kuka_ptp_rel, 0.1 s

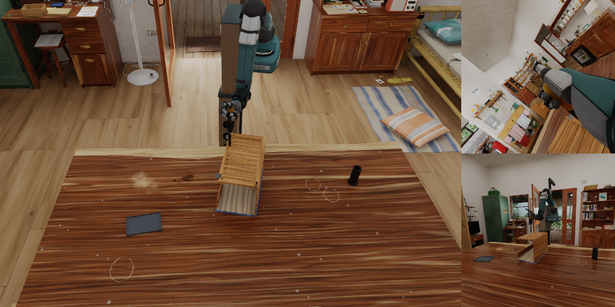R joints 97 46 115 -76 91, 17 -652 404, 50 -86 9, -86 -50 5, 0, tips 69 93 79, 22 37 75, 5 32 67. Torso joints 756. Base. Camera 158 -1765 1282, -11 72 -69, 99 15 1

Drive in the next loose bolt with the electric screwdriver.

PTP_REL {A1 -0.09, A2 -0.02, A3 0.05, A4 -0.03, A5 0.00}
